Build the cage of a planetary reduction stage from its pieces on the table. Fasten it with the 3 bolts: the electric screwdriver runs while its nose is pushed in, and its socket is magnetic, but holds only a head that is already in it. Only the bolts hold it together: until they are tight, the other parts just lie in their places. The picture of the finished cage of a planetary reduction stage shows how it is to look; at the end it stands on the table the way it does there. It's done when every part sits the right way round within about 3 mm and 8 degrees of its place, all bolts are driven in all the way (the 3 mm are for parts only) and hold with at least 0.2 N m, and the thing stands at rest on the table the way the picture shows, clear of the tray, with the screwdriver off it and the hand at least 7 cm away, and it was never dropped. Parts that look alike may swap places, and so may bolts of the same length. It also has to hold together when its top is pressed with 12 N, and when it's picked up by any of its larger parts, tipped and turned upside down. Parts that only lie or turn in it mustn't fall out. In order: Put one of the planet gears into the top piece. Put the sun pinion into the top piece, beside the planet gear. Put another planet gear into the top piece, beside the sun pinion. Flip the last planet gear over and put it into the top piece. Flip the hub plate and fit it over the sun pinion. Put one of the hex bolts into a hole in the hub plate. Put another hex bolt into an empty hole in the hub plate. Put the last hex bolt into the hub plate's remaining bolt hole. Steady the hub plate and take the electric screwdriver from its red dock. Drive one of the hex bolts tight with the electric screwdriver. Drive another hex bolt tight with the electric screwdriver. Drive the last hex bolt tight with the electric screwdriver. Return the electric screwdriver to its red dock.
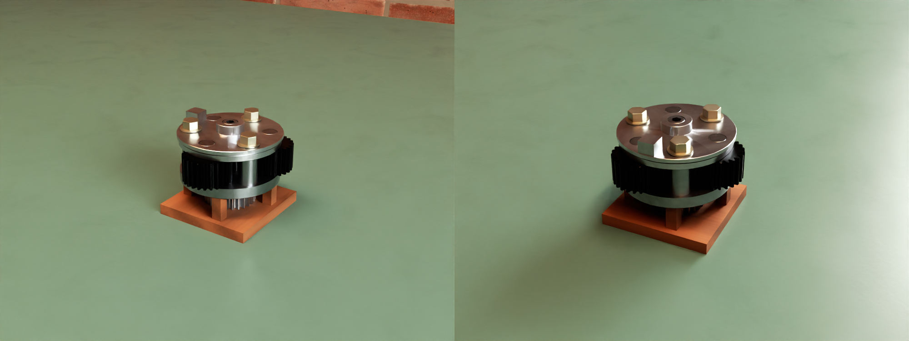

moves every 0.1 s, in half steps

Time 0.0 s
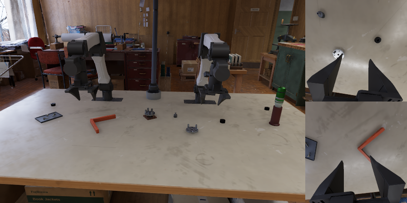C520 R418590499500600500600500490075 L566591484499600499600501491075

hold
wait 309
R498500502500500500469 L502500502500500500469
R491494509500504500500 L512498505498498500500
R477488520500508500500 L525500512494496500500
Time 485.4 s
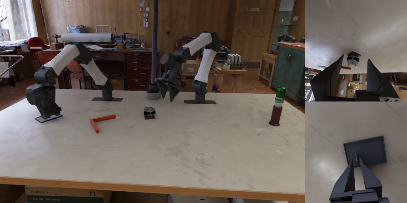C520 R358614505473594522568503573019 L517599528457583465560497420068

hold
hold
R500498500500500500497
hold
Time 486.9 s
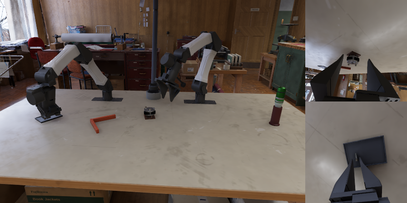C520 R358614505473594521568503573019 L517599528457583465560497420068

R502512500
R500508500496500502503
R500504500
R500502500498500500497
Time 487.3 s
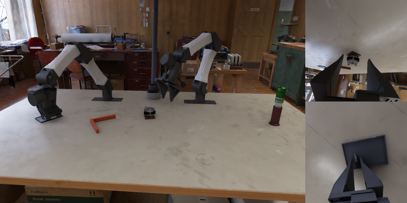C520 R358616505472594520568505573022 L517599528457583465560497420068

hold
hold
R500498498498500500497
R500498498498500500497
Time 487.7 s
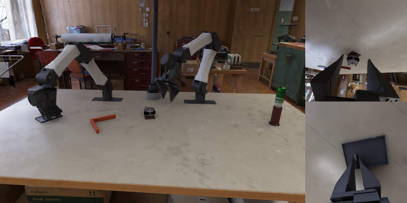C520 R358616505472594520568505573016 L517599528457583465560497420068

R502498498498500500497
hold
R500500500498500500497
hold
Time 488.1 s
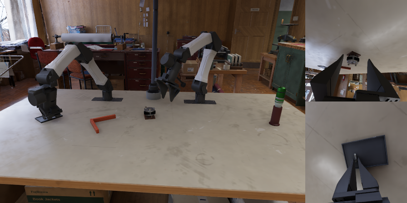C520 R358616505472594519568505573011 L517599528457583465560497420068

R500500498500500500497
hold
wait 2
R500498500
R500490500
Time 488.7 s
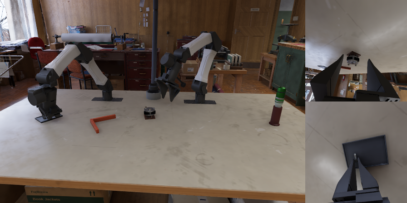C520 R358616505472594519568505573011 L517599528457583465560497420068

R502478500
R502462502
R500456502
R500462500
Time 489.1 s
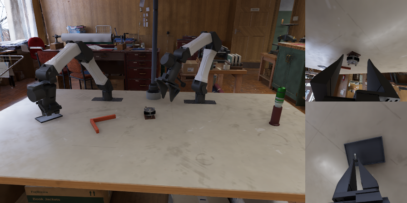C520 R358611505472594520568505573011 L517599528457583465560497420068

R500474500
hold
hold
hold
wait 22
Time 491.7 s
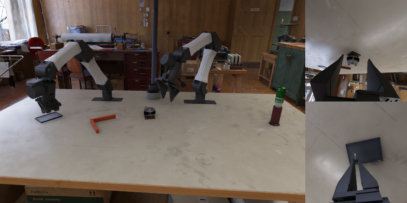C520 R358608505472594520568505573011 L517599528457583465560497420068

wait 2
R506494500498500500500 L500498498500502500500
R516488501494500498500 L502494496500506500500
R538480503490500497500 L509488491502514498500
R570472503484498495500 L525482484502524496500
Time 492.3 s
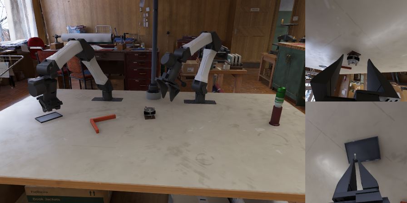C520 R361606505473595517568507573011 L517598528456583466557497418068

R597468505477496494500 L536484477502532494500
R611468506473496490500 L544494473502534496500
R615472507473494488500 L542504471502532498500
R617476505475492486500 L532514478500526500500
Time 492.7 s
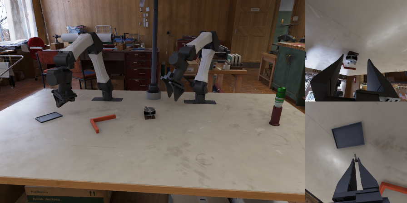C520 R380600506478598501566514574011 L525597523452585476540497408068

R617478505477490486500 L521516486498522502500
R619480505479488484500 L512516493500514502500
R619484507479486482500 L506510496500510502500
R617486507480486479500
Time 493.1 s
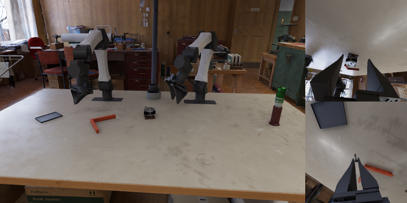C520 R403596507489598486562518577011 L528599520449584481530497405068

R617488509482484479500
R619488509484482479500 L498502500
R619490509486482477500
R619490509486482475500
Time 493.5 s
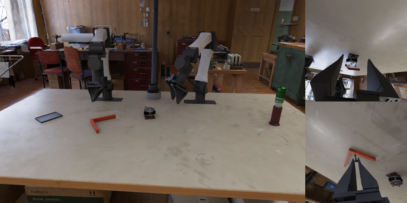C520 R425594509505597475555518581011 L528600520449584481529497404068

R619490509488482475500
R619492509492480475500
R619494509494480474500
R619496509496480474500
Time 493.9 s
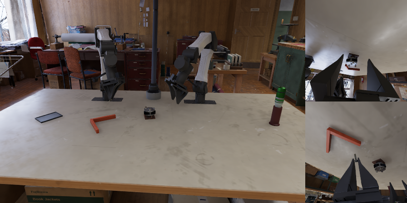C520 R447593510524593471547515587011 L528600520449584481529497404068

R621496509496482472500
R621498511498482472500
R621502511500482472500
R621506511504482474500
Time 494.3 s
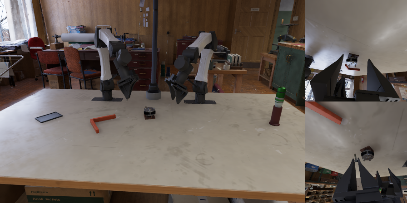C520 R469593512543586474538509592011 L528600520449584481529497404068

R617506511504484474500
R611508510506486475500
R599510509506488477500
R583512508505490482500
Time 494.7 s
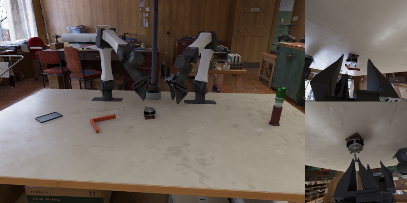C520 R490594514558579482530500596011 L528600520449584481529497404068

R565512507505492486500
R544510503503494490500
R528506502
hold
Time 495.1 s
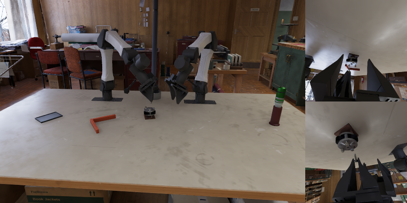C520 R499596515564576486525497597011 L528600520449584481529497404068

hold
hold
hold
hold
hold
hold
hold
hold
hold
hold
hold
hold
hold
hold
hold
hold
hold
L498500500
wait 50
R502500498500500498500
R502504498500500496500
R504510500
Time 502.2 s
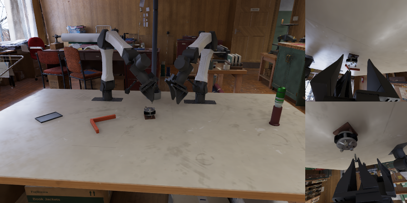C520 R499597515564575486525497597011 L528600521449584481529497404068

R502516500500500494500
R500518498501500492500
R500520498501500492500
R502516498499500492500
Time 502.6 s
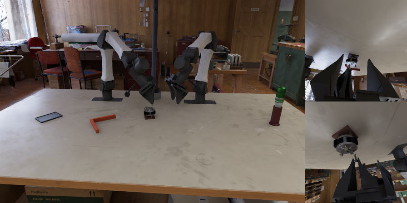C520 R499600515567573486525495597011 L528600521449584481529497404068

R502512498
R502508498
hold
hold
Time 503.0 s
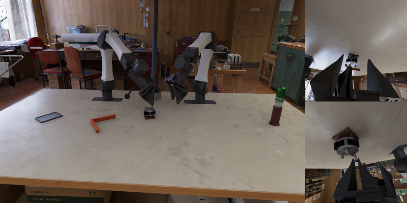C520 R499602514568572486525496597011 L528600521449584481529497404068

hold
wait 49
R502502502
hold
R502504502
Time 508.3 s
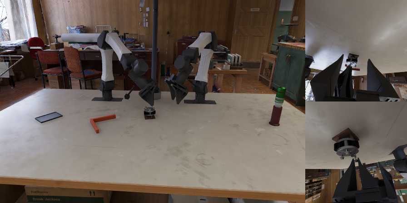C520 R499602515568572486525496597011 L528600521449584481529497404068

R502506500
R504506500
R506504500
R506502498
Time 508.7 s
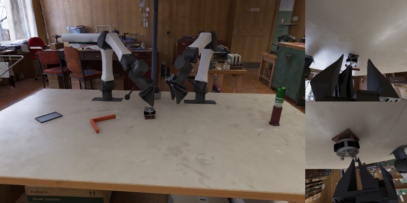C520 R500603515569571486525495597011 L528600521449584481529497404068

R506502498500500498500
R504500498499500492500
R500500498497500484500
R500496500496500476500
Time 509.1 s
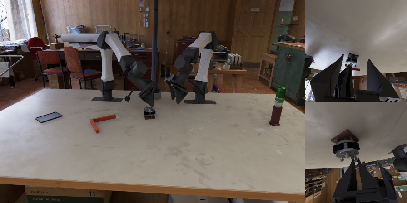C520 R500603515573567485525495597011 L528600521449584481529497404068

R498496498494500474500
R498496500494500472500
R496496500494500472500
R498496500496500478500
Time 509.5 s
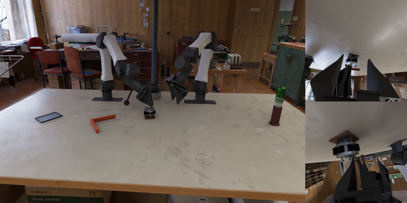C520 R499603515583554483524494597011 L528600521449584481529497404068

R498498500497500484500
hold
hold
hold
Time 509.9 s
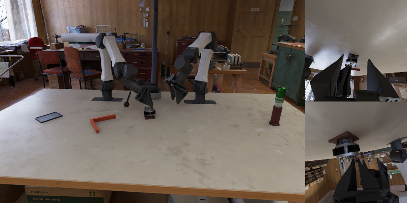C520 R499603515585550483523494597011 L528600521449584481529497404068

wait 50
R500500500
R500502500
R500502500
R500504498502500500504
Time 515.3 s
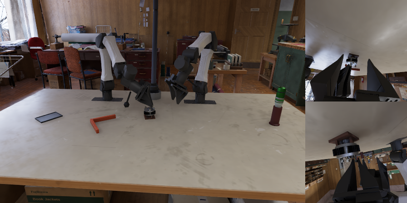C520 R499604515585550483523494597012 L528600521449584481529497404068

hold
hold
R498496502
R494490502
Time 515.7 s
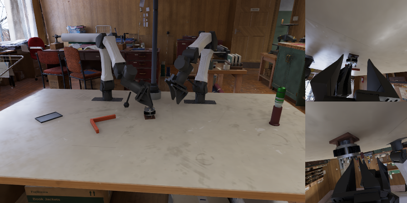C520 R498604514585550483524493597015 L528600521449584481529497404068

R486480505
R478472506
R478472506
R484478503
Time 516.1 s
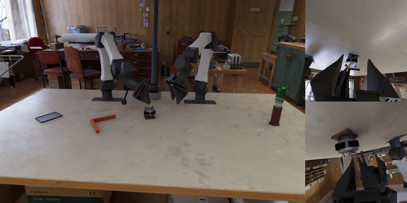C520 R495599515585550483524493597015 L528600521449584481529497404068

R492486503
hold
hold
hold
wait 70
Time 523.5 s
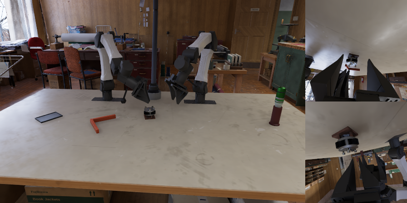C520 R494598515585550483524493597015 L528600521449584481529497404068

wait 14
R498500502500498500540 L498500500500500500505
R498498502502500500540 L506494498500496500500
R498494502508502499540 L516486495498492500497
R498490500518506503529 L535474491498480502500
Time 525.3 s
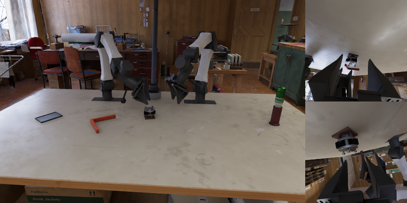C520 R494598515585550483524492597061 L529599520449584480531496405070

R498484500530510504500 L557466486498468502500
R498484502538514505500 L571462483498460502500
R496482502542516505500 L575462484498456500500
R496482502542516505500 L575466484498454500500
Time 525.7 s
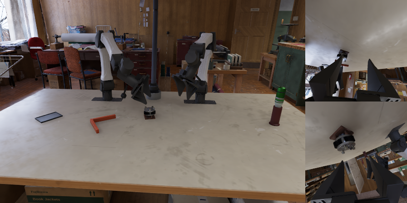C520 R493595515582556487533473590072 L540592517454583468552495415070

R496480500542516505500 L573470486498454500500
R496482500542516505500 L571474487498456502500
R494482500542518505500 L569474489496456502500
R494482500542518505500 L569476489496456502500
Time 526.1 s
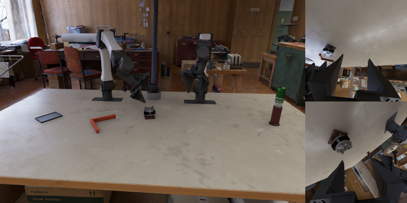C520 R492592515579561494543452576072 L554587514465582454574494433070

R496480498542518505500 L569478489498454502500
R496480498540518505500 L571480489498454500500
R496482498541520507500 L569480489498456500500
R496482498541520507500 L569482489496456500500
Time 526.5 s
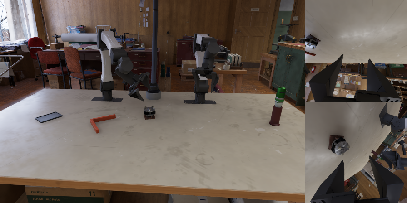C520 R491588514576565501553436556072 L567583512479581445590493457070

R496482496541520507500 L571482489496456502500
R496482494540520505500 L573482488496456502500
R495484492540520505500 L575480486496454502500
R493488490538522505500 L577482484496454500500
